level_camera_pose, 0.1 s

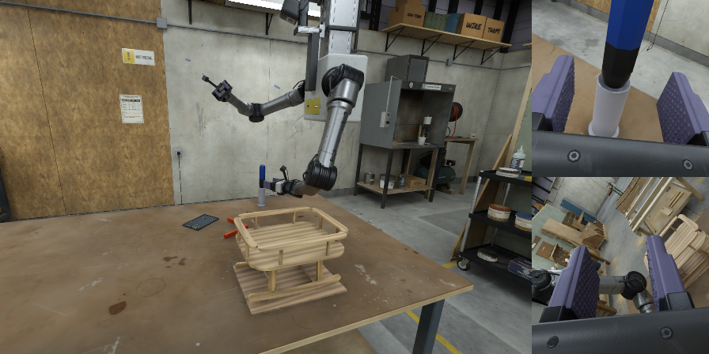R -209 -95 1237, 14 0 -99, -70 70 -10, 42. L 34 374 1310, -77 0 63, 63 0 77, 70. Base. Camera 519, 1 25 97, 100 -3 0
R448476559514500401430570490042 L509593578423500563563500577070 B500500500

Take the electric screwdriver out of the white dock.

L506593580
